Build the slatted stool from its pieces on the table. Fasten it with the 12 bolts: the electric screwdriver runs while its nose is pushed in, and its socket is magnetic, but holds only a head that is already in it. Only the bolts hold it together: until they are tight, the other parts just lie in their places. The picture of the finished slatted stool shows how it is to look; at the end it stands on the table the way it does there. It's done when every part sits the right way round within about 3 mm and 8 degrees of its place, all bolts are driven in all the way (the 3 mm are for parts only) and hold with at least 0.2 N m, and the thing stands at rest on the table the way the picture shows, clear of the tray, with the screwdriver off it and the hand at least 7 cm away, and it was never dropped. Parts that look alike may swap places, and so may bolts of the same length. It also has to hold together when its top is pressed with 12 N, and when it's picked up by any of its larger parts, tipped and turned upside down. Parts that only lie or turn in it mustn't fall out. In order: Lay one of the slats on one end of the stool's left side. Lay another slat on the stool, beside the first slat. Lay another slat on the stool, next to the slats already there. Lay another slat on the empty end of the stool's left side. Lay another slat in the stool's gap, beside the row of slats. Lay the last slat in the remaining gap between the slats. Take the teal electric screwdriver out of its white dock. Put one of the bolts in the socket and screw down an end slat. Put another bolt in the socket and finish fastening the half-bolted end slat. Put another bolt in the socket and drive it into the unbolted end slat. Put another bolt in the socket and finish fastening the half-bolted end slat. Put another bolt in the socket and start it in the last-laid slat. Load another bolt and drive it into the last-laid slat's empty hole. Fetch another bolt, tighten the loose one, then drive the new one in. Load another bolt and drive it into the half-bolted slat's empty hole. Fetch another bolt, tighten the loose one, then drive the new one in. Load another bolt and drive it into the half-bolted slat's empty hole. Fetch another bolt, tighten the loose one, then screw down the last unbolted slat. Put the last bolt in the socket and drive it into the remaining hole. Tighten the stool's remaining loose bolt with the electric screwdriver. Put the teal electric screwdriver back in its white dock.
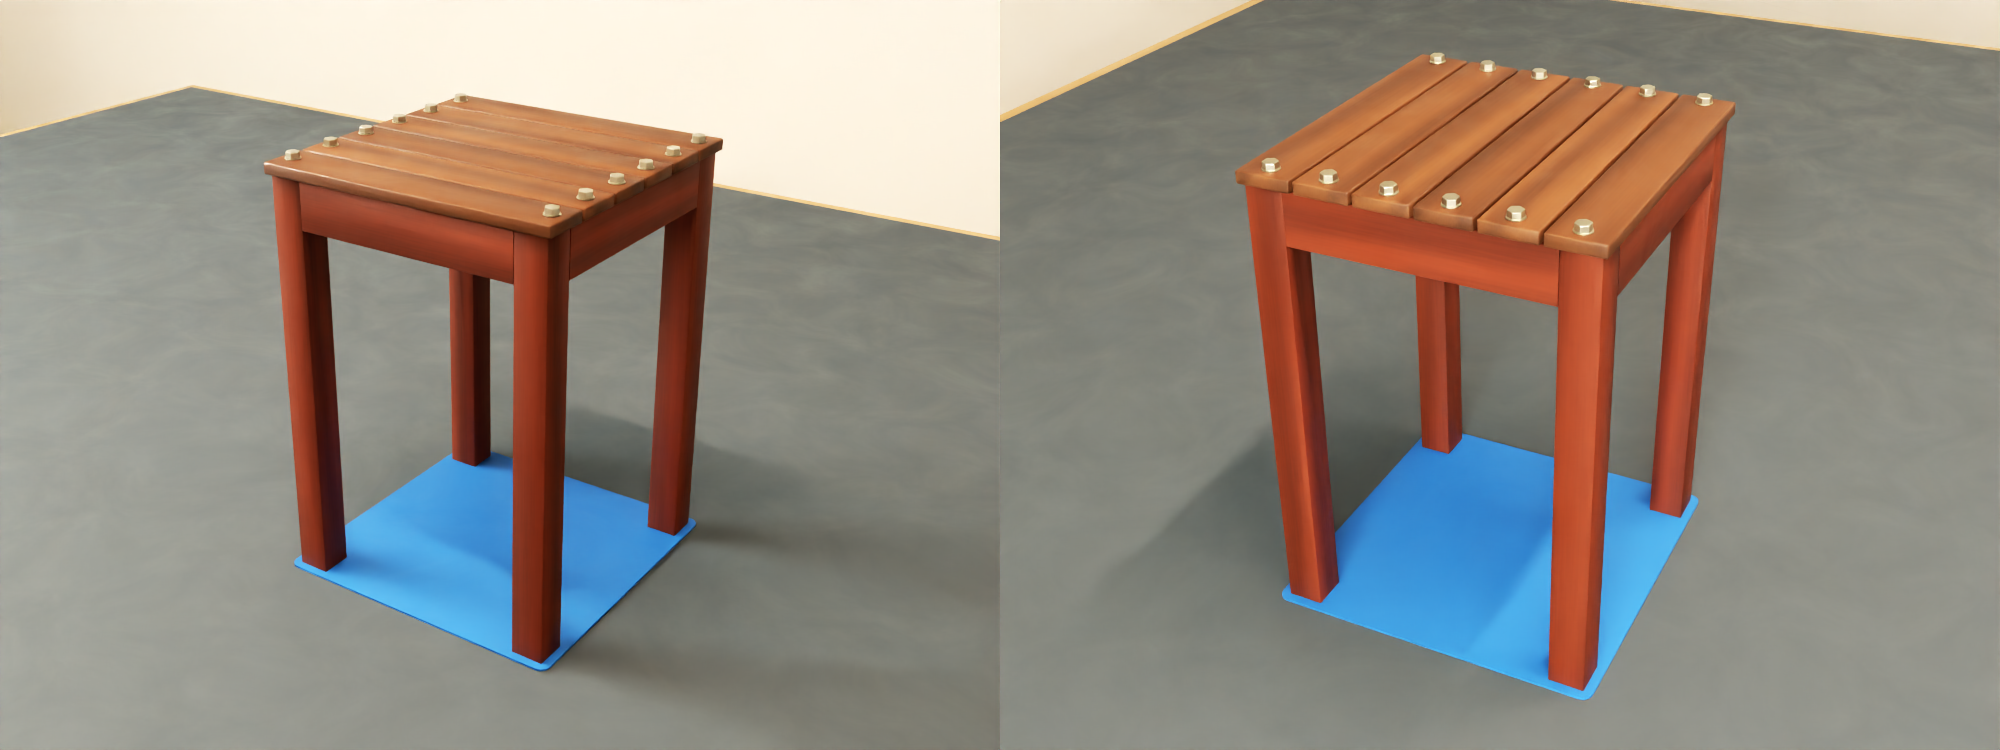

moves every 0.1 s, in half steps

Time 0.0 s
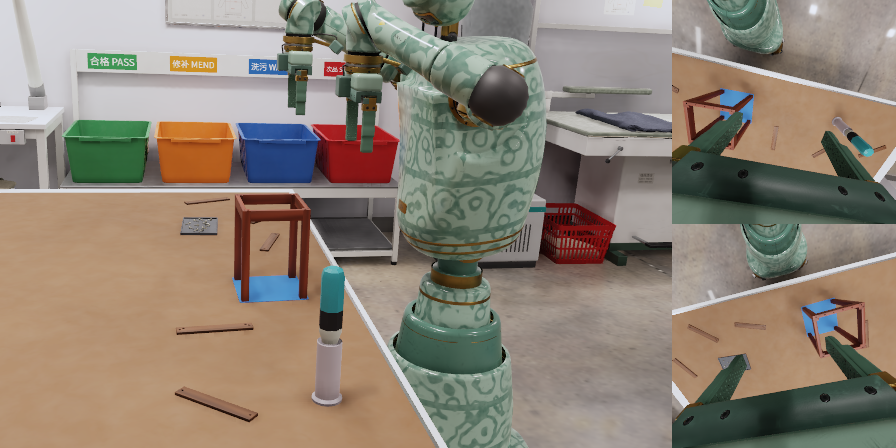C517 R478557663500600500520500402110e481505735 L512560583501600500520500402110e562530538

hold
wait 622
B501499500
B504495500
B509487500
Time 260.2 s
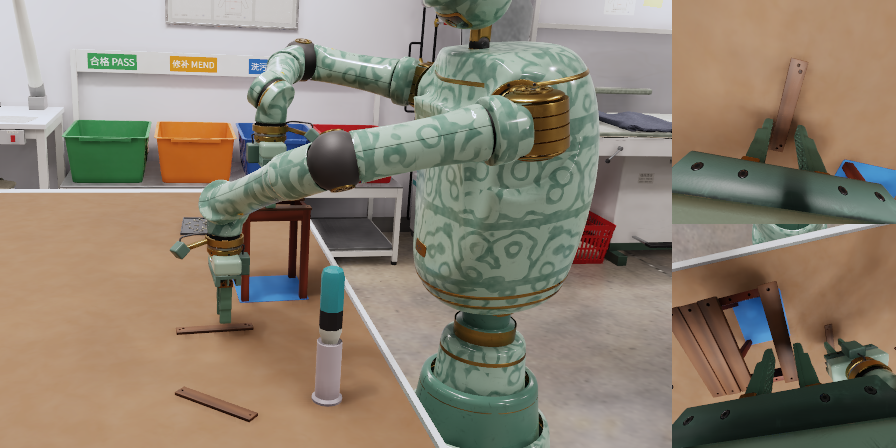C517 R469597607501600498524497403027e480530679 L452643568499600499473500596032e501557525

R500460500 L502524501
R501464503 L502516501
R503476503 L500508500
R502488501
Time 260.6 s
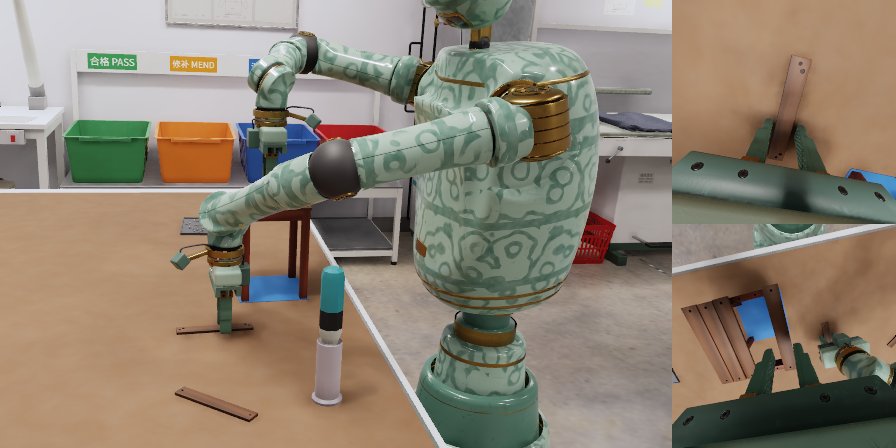C517 R469590607501600497524497403027e481526680 L452647569499600499474500597032e502560527

hold
L502500501
L502500501500500500497
L502500501500500500509
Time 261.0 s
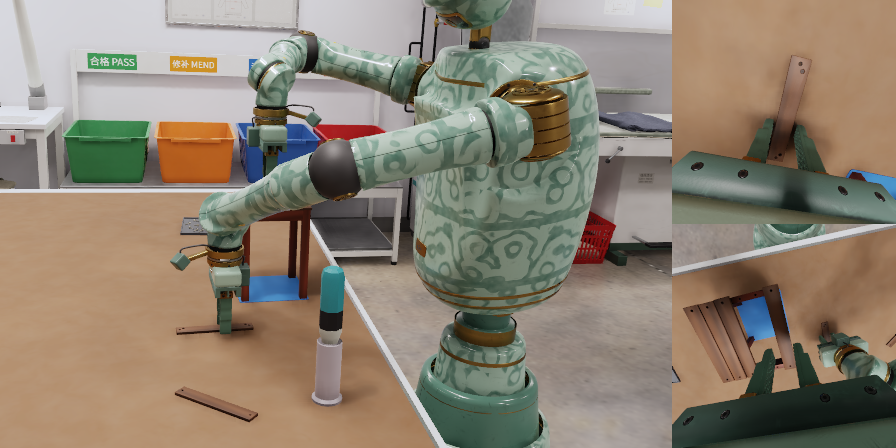C517 R469590607501600498524497403027e481525680 L452647569499600499474500597030e502560527

L500498500500500500497
hold
hold
L502498501500500500509
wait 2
L501500498500500500497
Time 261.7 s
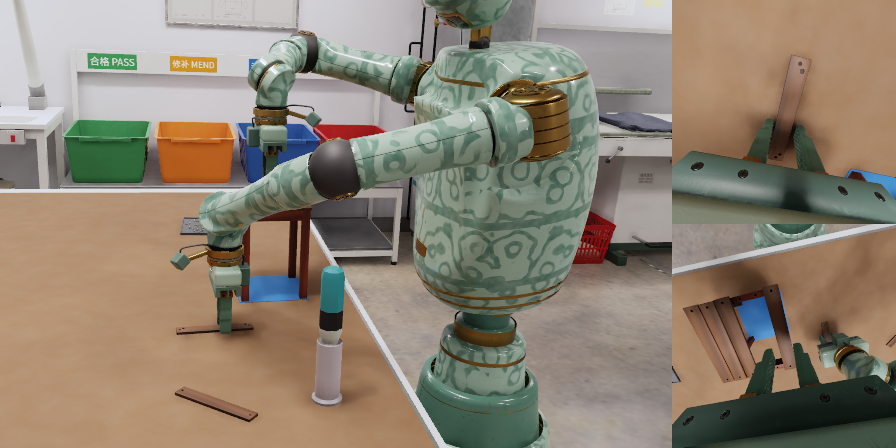C517 R469590607501600498524497403027e481525680 L452647569499600499474500597030e502560527

hold
L500500500500500500497
hold
L502498501500500500497
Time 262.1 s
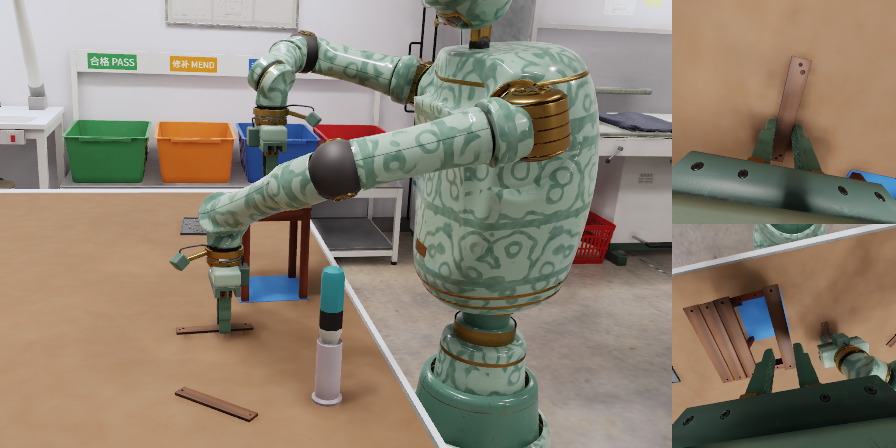C517 R469590607501600498524497403027e481525680 L452647568500600499474500597024e502560527

hold
hold
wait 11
L502500501500500500493
L500494500
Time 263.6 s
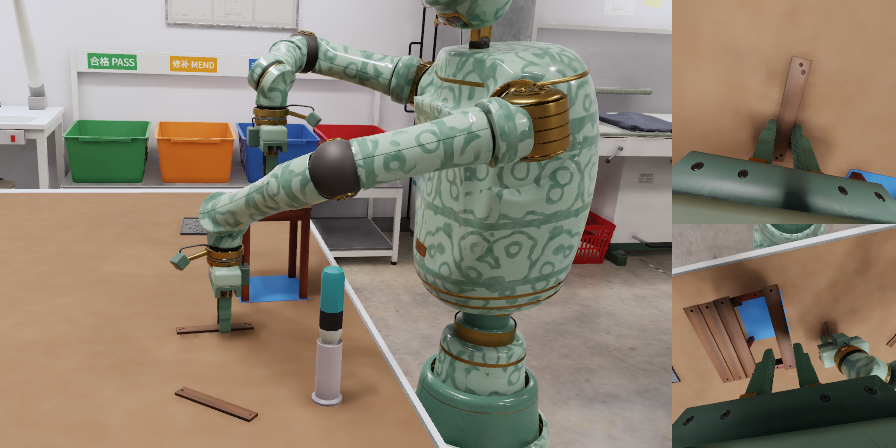C517 R469590607501600498524497403027e481525680 L452647569500600499474500597022e502560527

L500486500
L502470501504498500500
R502498501500500500503 L507454503511494500500
R502496496494502499500 L517436505523490501500
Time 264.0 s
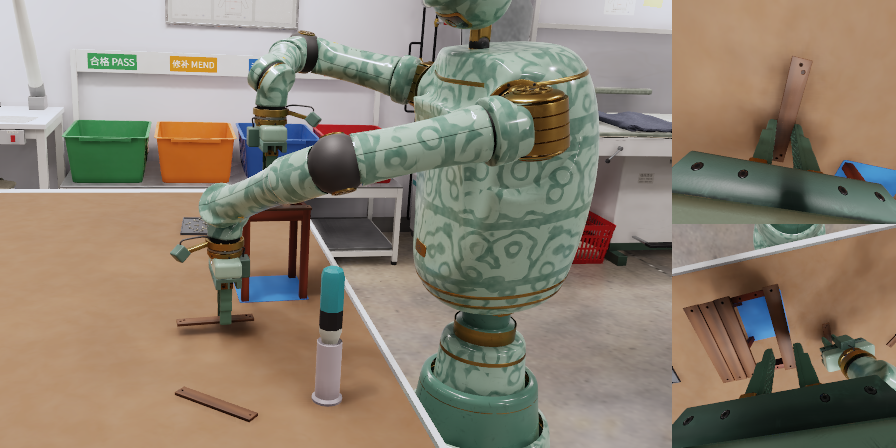C517 R469590607501600498524497403028e481525680 L453642569499600503472497596022e502556523

R502492490486508496504 L525422509538484503500
R504488482472516490500 L532412512549478504500
R505482474456524485500 L533404514556476502500
R507478468445530480500 L534400517561476500500
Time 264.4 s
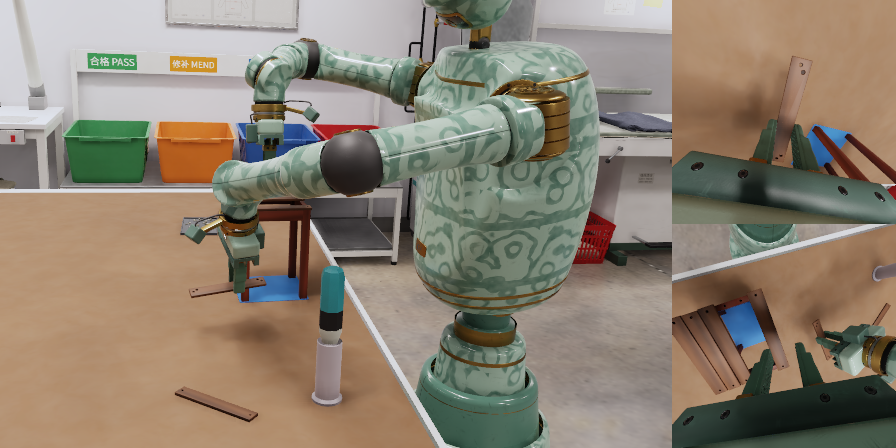C517 R470588604506597478513478403032e483531687 L458624571494594533460467585022e508552501

R508472466441532476500 L537396516562476499500
R509470465438530471500 L539392515563478497500
R506470466438530467500 L539390515564480493500
R505468467439528465500 L539392515563482490500
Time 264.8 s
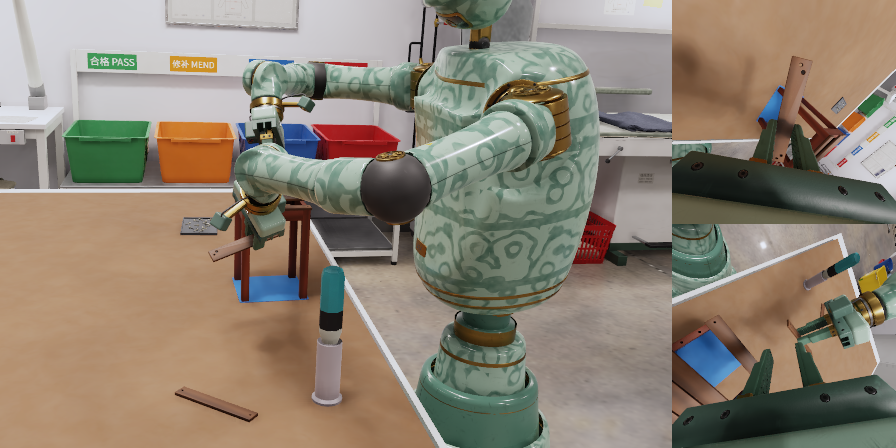C517 R471582596514577438484440422032e489545698 L466602574487572568447437556022e522557483

R507466468440524463500 L537394516563484490500
R509464469440520458500 L537392514564486489500
R506462472440518457500 L536392512565488487500
R502462475443514456500 L535396509565492487500
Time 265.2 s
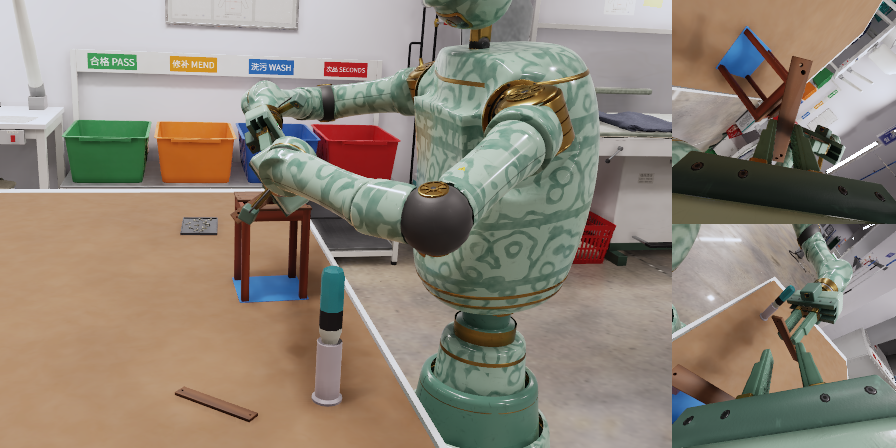C517 R473574590520540410454423456032e495559703 L474580577482537591437425518022e534565475

R501464477445510456500 L536402507562494488500
R502470481452508464500 L531418505550496489500
R500480489466506474500 L521440502536496492500
R500488496480502485500 L512466503522498494500
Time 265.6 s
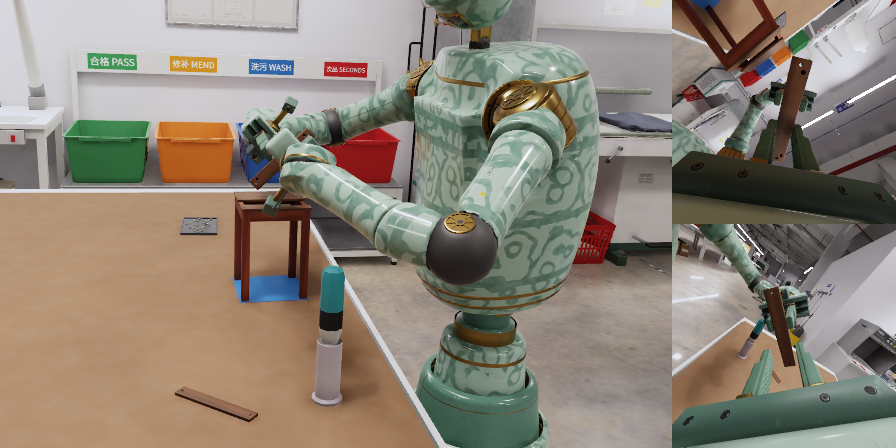C517 R473568587520504402433428483032e500572702 L480563578480505598431428490022e542573474

L504486502512500498500
R501498498496500498500
hold
hold
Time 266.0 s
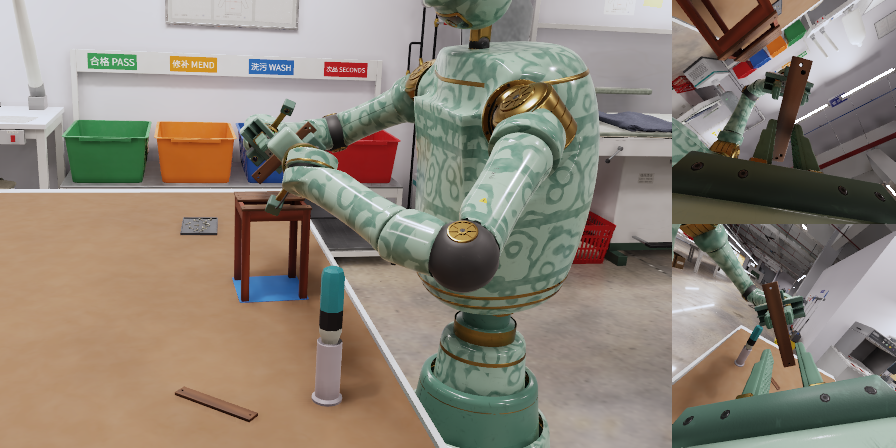C517 R472568586519500402431429486032e501575701 L480562578480500598431429486022e543575475

hold
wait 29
R503498499
R504498491
R506500481
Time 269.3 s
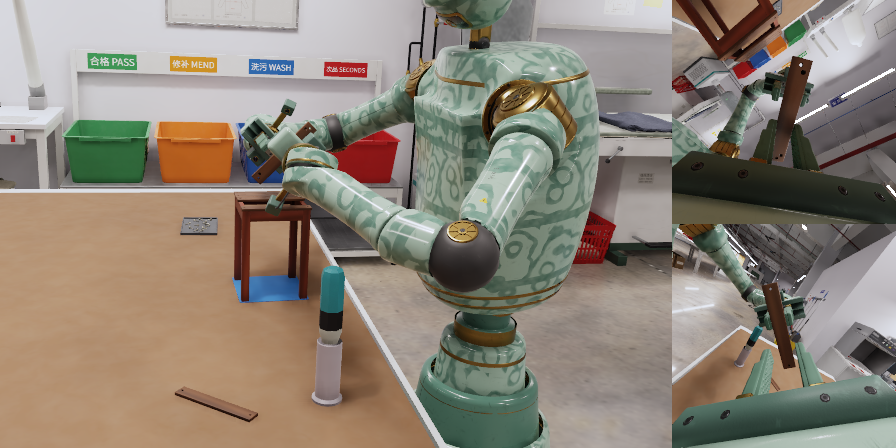C517 R473568585519500402431429486032e501575701 L480562578480500598430429486022e543575475

R509500469501500498500
R512498464e481496483
R510498467
R507498475
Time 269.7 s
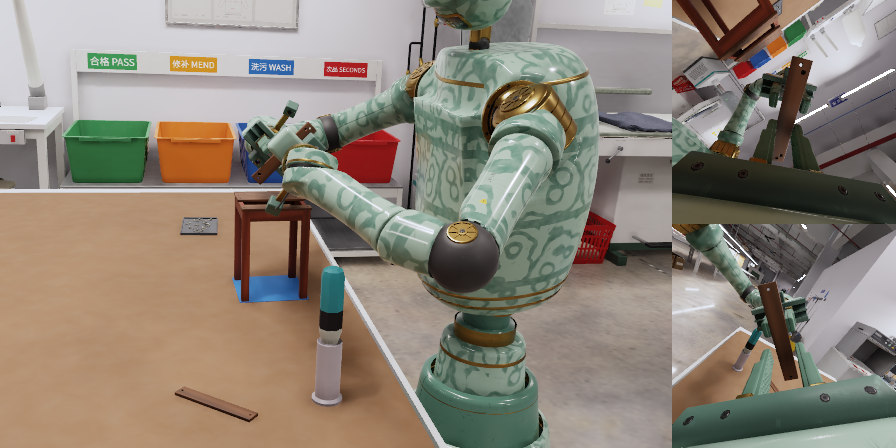C517 R475568578520500402430430486032e497575697 L480562578480500598430429486022e542575475

R504498482
R502500490
R502500496
hold
hold
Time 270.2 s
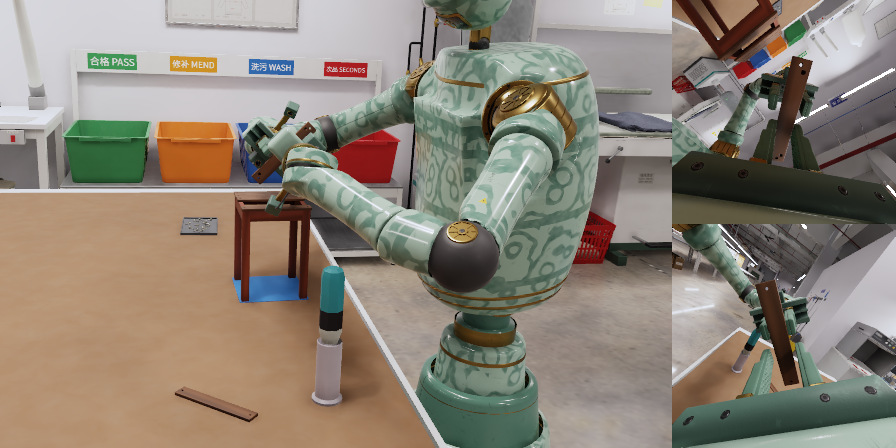C517 R475567576519500402430430486032e496575695 L480562578480500598430429486022e542575475

R502500501500502500497
R500500500500502500509
R500500500500500500497
hold
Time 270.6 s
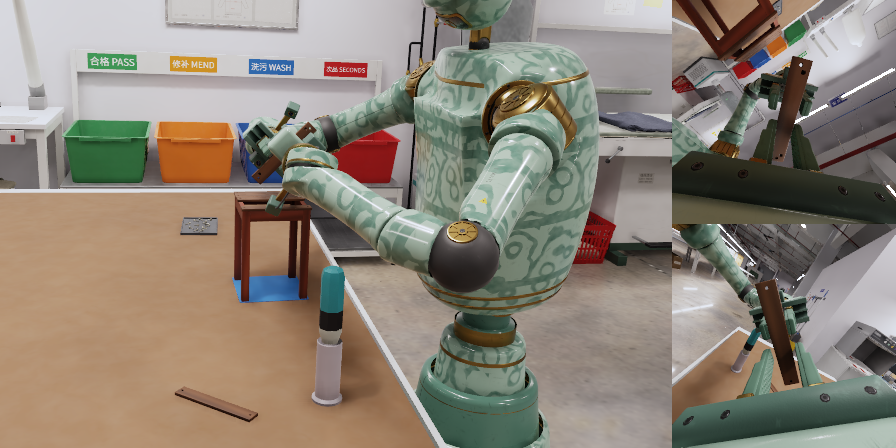C517 R475568576519500402430430487026e496575695 L480562578480500598430429486022e542575475

R502498501500500500497
hold
R502498501500500500497
hold
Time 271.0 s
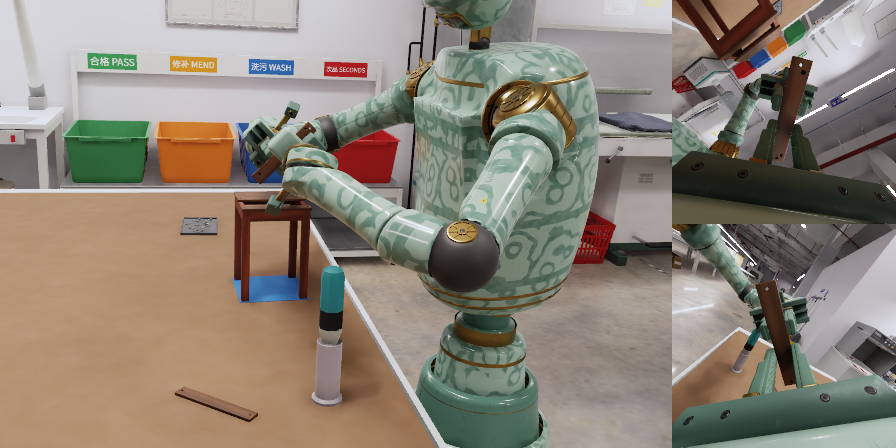C517 R475567576519500402430430487022e496575695 L480562578480500598430429486022e542575475

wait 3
R500500500500500500496
R500500500500500500509
hold
hold
R502498501500500500504 L502498501500500500515
hold
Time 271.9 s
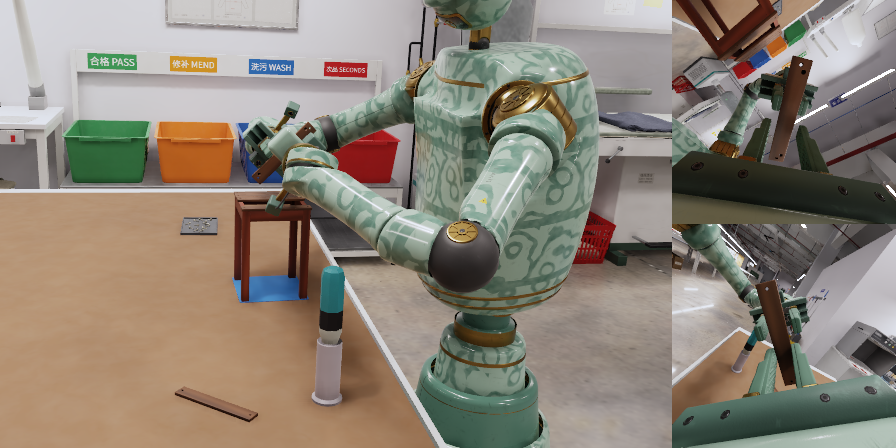C517 R475567576519500402430430486022e496575695 L480562578480500598430430486037e542575475

L503500499
L503500493
L503498484
R499500508502500501500 L505502467497500501500
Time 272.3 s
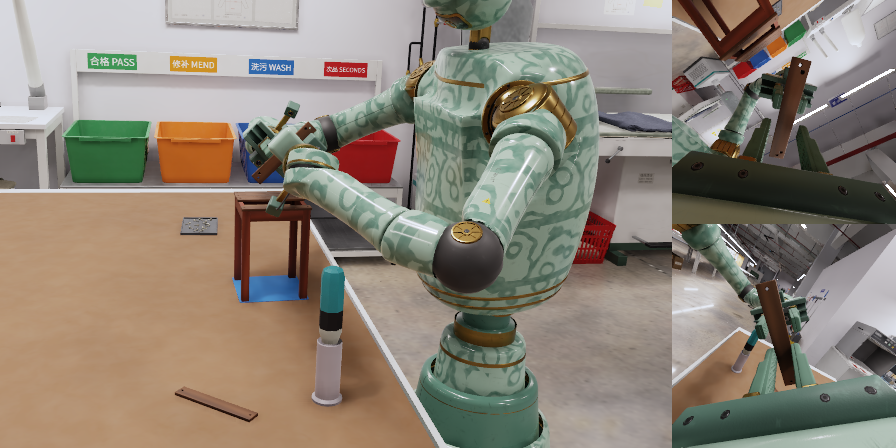C517 R475567576519500402430430486021e496575695 L481562575480501598430429486037e544575474

R498502521505500502500 L509506454497500503497
R496508535513498510500 L505518443488502508507
R496514544525496517500 L499536438477504514500
R495524546538494528500 L492556433462508523500
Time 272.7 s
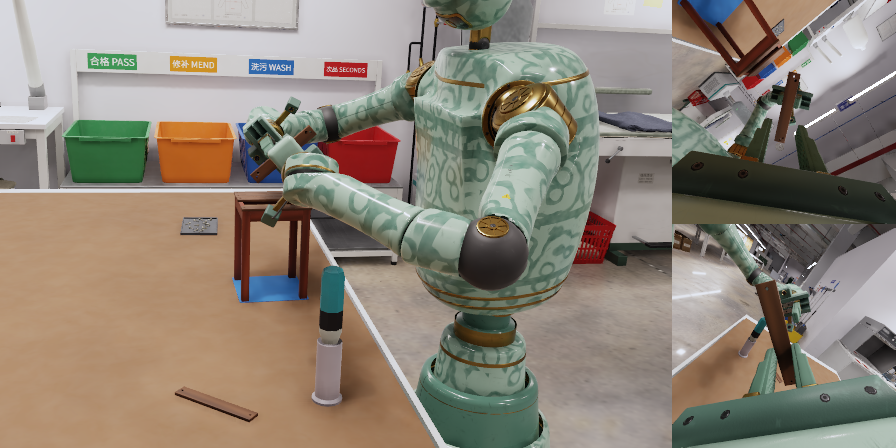C517 R474570584520514403437426476021e497569700 L481567563481511598436423497034e550572470

R497530542548492534500 L489572434452510529500
R498532540555490539500 L484580432446512533500
R495532541558488538500 L478584429444514532503
R494532543558486536500 L477584427443518532500
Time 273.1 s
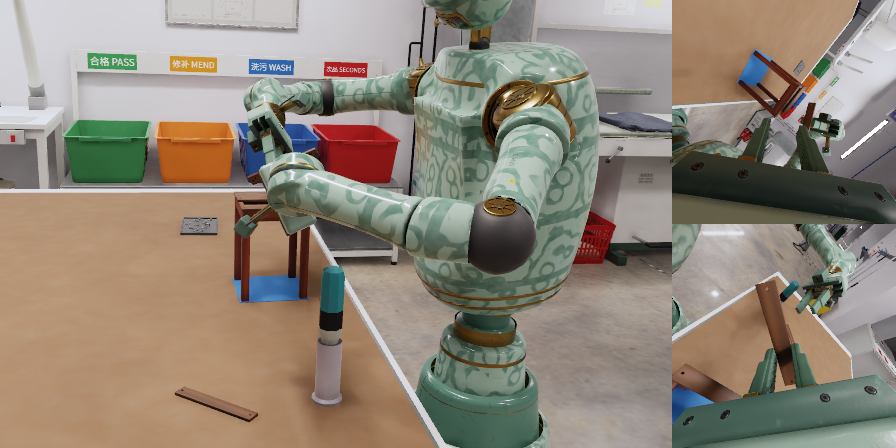C517 R473577593517555418460428444021e494553704 L477584549484543589457416533037e551565467

R493530545556482536500 L477582429443522530496
R495528546557480534500 L478582429444526528500
R495526546559478530500 L480582430446528524500
R495524546560474526500 L482580427445532522500
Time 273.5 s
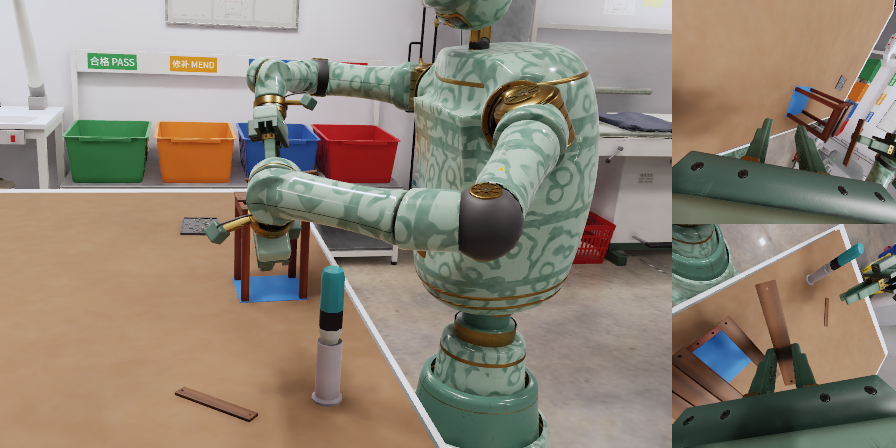C517 R471583602510586449485451414021e490541700 L473601534488572569483430570033e546561467

R493524547561472525500e471432450 L483578425446534520500
R494522548560472522500 L481576424447536516500
R496520549562470518500 L482576427448538514500
R497520547561470516500 L480578426448542510500
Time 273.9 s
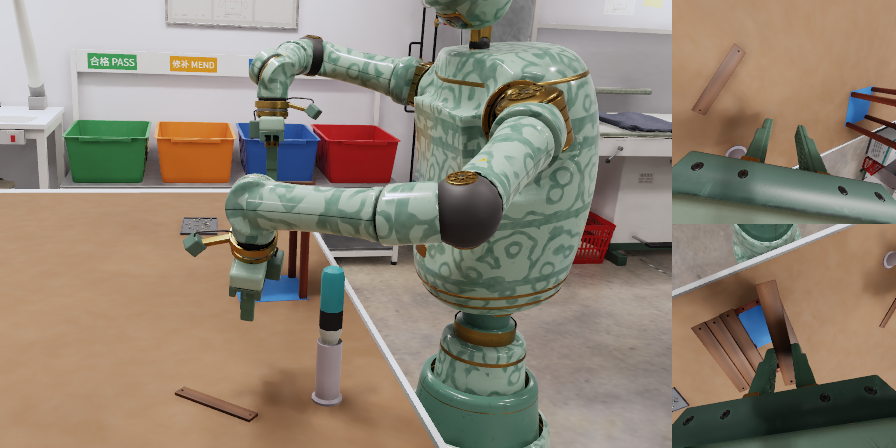C517 R470588613502600492509492401021e485528690 L469618518493591540512461591033e540558469

R496516544556472511500 L479578423447542505500
R498512534544478508500 L480574426451542503500
R501508522533484505500 L483568429454540502500
R503504512519490502500 L487552444462532501500
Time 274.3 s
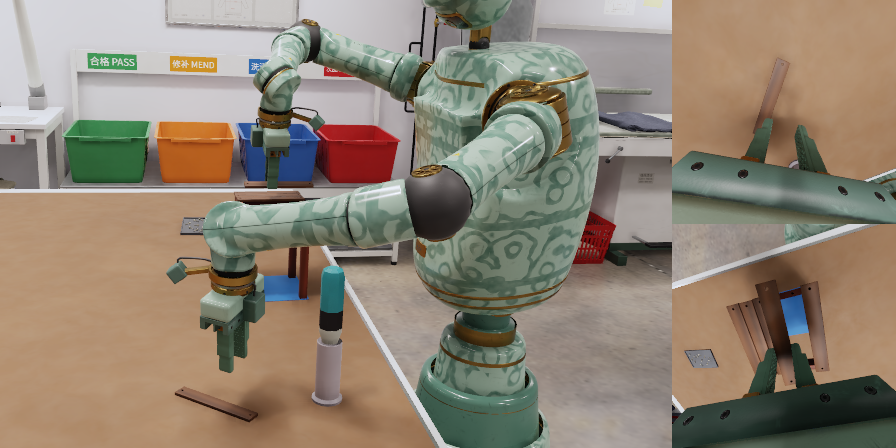C517 R469590619495598520523521405021e482519679 L465633503500600508540492591033e532558475

L490532463473524501500
L495516482487512501500
L500506496496504500500
hold
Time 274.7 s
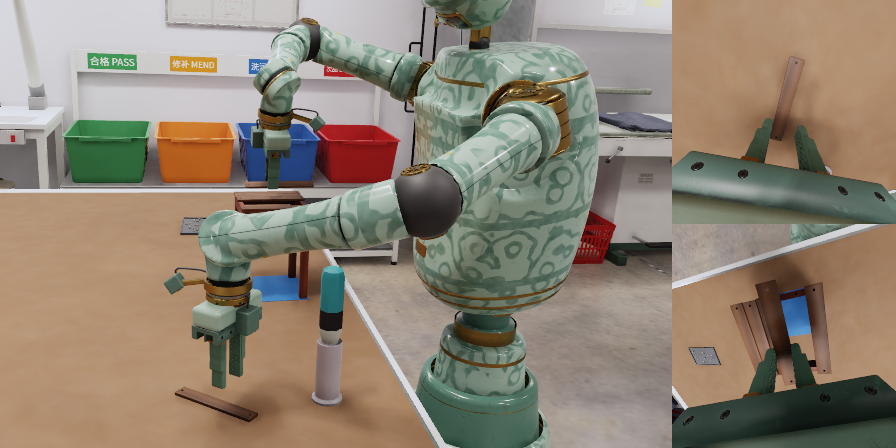C517 R469590620495597522523522405021e482519677 L464636499500600500547500588033e529558477

hold
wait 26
R500502500
R498508499
R494516499499500502500
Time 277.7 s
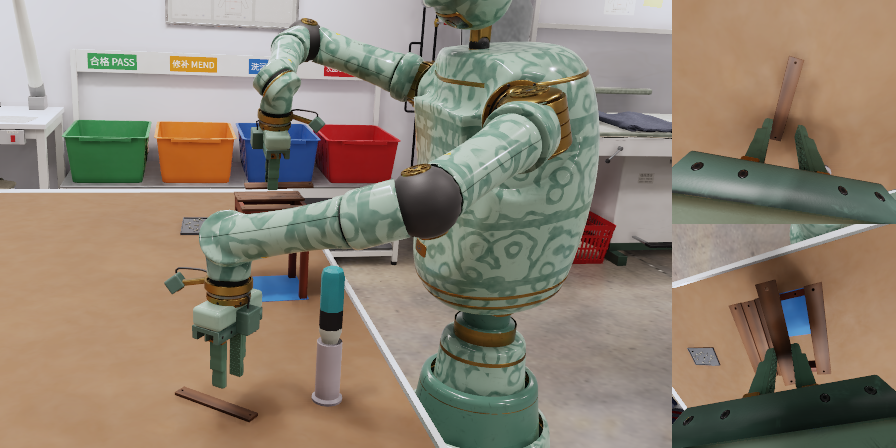C517 R469591620496598522524522405021e481519677 L464636499500600500547500588033e529558477

R488526497
R488528497
R490524498
R494518499497500501500
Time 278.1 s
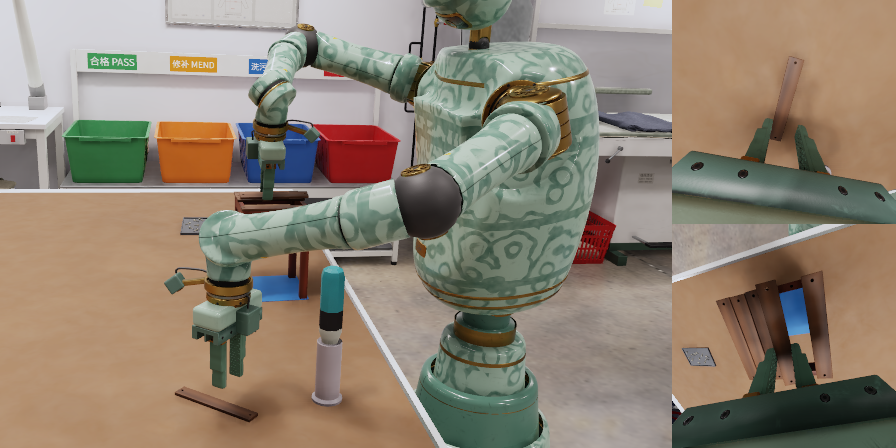C517 R466596619495598521523522405021e480522676 L464636499500600500547500588033e529558477

R498514499
R500508500
R500506500
hold
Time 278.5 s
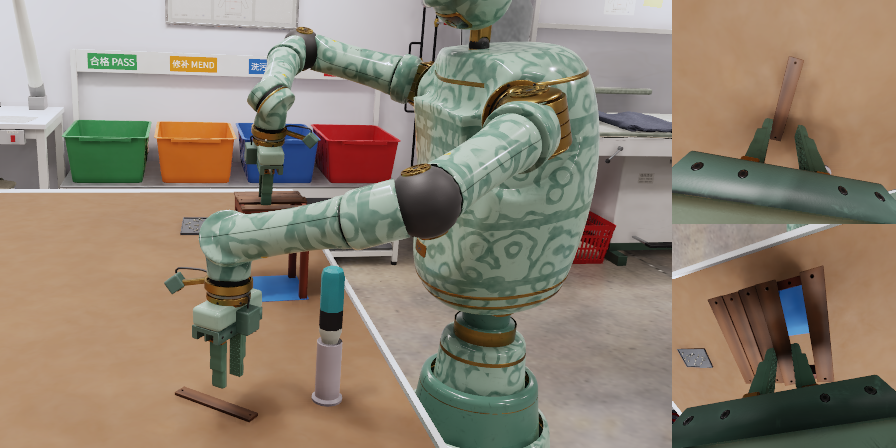C517 R466599619495598520523521405021e480524676 L464636499500600500547500588033e529558477

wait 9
R503500499
hold
hold
hold
hold
hold
hold
hold
hold
R500502500500500500515
R500502500500500500505
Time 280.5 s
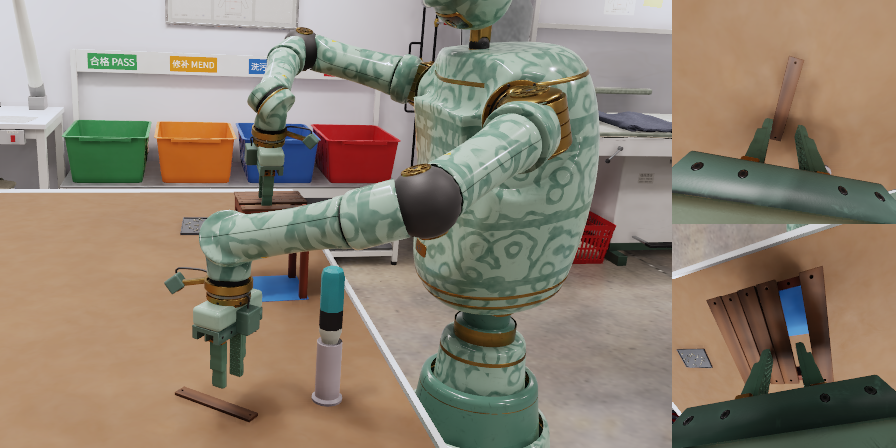C517 R466599619495598520523521405036e480524676 L464636499500600500547500588033e529558477

hold
hold
hold
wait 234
R502498501 L503500499
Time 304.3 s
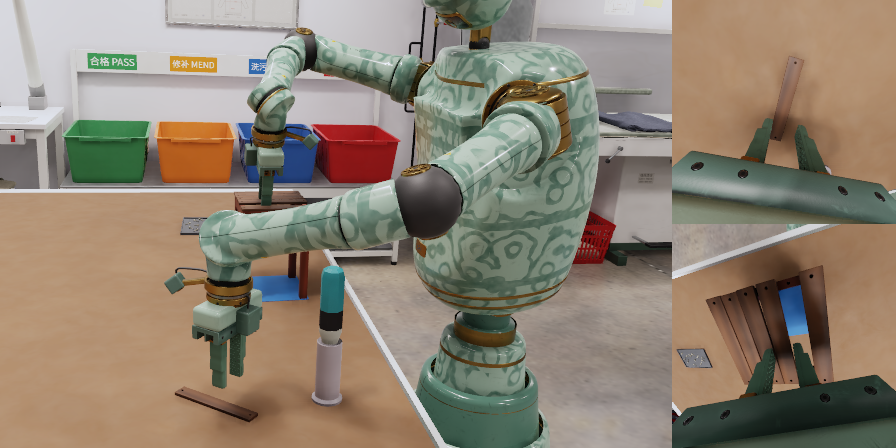C517 R466599619495598520523521405026e480524676 L464636499500600500547500588033e529558477

L509506495
R502494501 L516514487
R503486499 L528522480499502502500
R503476499 L535528474
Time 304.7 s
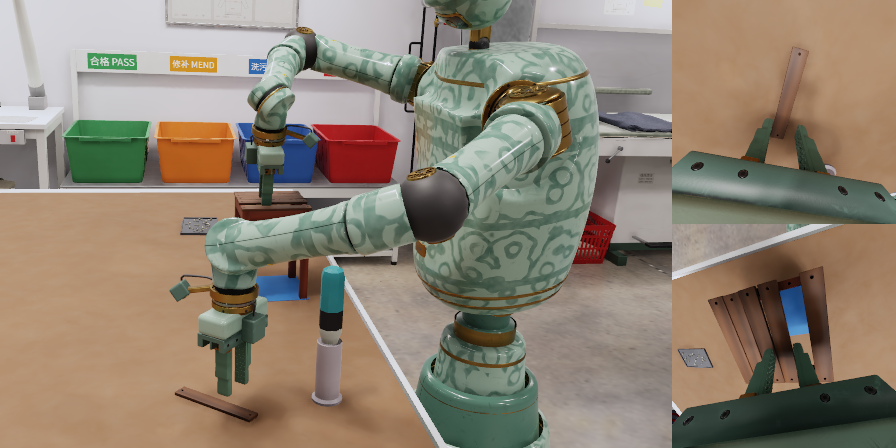C517 R466598619495598520523521405026e480523676 L467639497499600500547501588033e532559475

R503466499 L536530477500502500500
R502460501 L530530481500502500500
R500464500 L520526489500502500500
R500474500 L511520496
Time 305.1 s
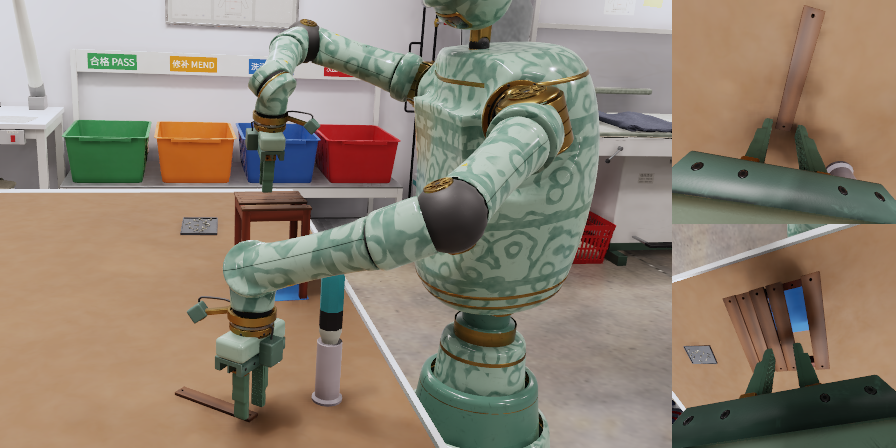C517 R466591619495598520523521405026e481519677 L473645493499600500549501587033e537561472

R500486500 L504514500
L502508501
L500502500
hold
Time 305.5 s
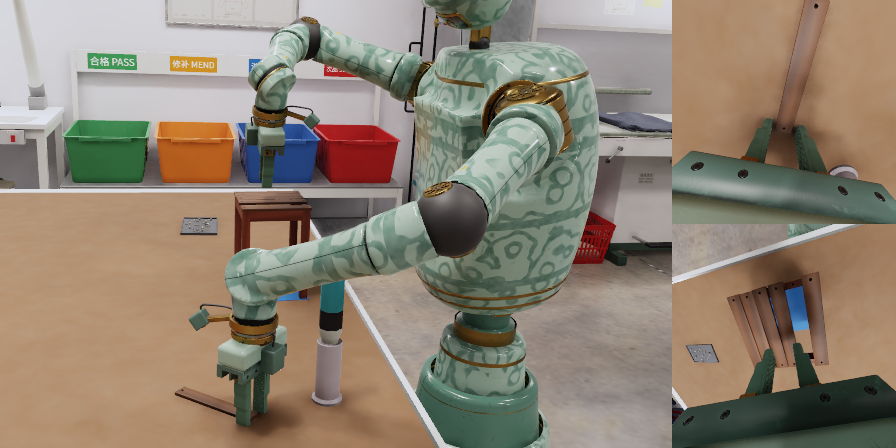C517 R466589619495598520523521405026e482518677 L474647493499600500549501587033e537562473

L500498500500500500497
L500498500500500500496
hold
L502500501500500500497
